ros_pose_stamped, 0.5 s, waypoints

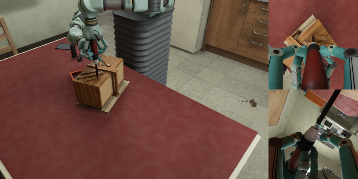R 606 202 299, 17 98 -10, -99 17 -1, 46, tips 0 -37 147, 23 13 147, -24 17 146. L 619 203 314, 3 2 -100, 98 19 3, 26, tips 0 22 131, 19 -10 131, -17 -9 131. Base. Camera 1199 1000 835, -58 -54 -61, -67 74 -1
right_pose: {position: {x: 0.6059, y: 0.2023, z: 0.2987}, orientation: {x: -0.480, y: 0.565, z: 0.432, w: 0.513}}
right_gripper: {position: 0.0464}
right_thumb: {thumb_x: 0.0000, thumb_y: -0.0369, thumb_z: 0.1474}
right_index: {index_x: 0.0233, index_y: 0.0131, index_z: 0.1466}
right_middle: {middle_x: -0.0245, middle_y: 0.0174, middle_z: 0.1465}
left_pose: {position: {x: 0.6186, y: 0.2035, z: 0.3144}, orientation: {x: 0.637, y: 0.771, z: 0.019, w: 0.004}}
left_gripper: {position: 0.0259}
left_thumb: {thumb_x: 0.0000, thumb_y: 0.0223, thumb_z: 0.1314}
left_index: {index_x: 0.0191, index_y: -0.0102, index_z: 0.1312}
left_middle: {middle_x: -0.0165, middle_y: -0.0093, middle_z: 0.1313}
base: {forward: 0.0000, left: 0.0000, turn_left: 0.000}

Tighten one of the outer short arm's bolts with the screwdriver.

right_pose: {position: {x: 0.6059, y: 0.2043, z: 0.3005}, orientation: {x: -0.481, y: 0.564, z: 0.434, w: 0.512}}
right_gripper: {position: 0.0000}
right_thumb: {thumb_x: 0.0000, thumb_y: -0.0067, thumb_z: 0.1351}
right_index: {index_x: -0.0084, index_y: -0.0051, index_z: 0.1270}
right_middle: {middle_x: 0.0061, middle_y: -0.0033, middle_z: 0.1277}
left_pose: {position: {x: 0.6183, y: 0.2021, z: 0.3100}, orientation: {x: 0.637, y: 0.771, z: 0.017, w: 0.000}}
left_gripper: {position: 0.0110}
left_thumb: {thumb_x: 0.0010, thumb_y: 0.0065, thumb_z: 0.1199}
left_index: {index_x: -0.0007, index_y: 0.0040, index_z: 0.1149}
left_middle: {middle_x: -0.0049, middle_y: -0.0032, middle_z: 0.1251}
base: {forward: 0.0001, left: 0.0003, turn_left: 0.001}
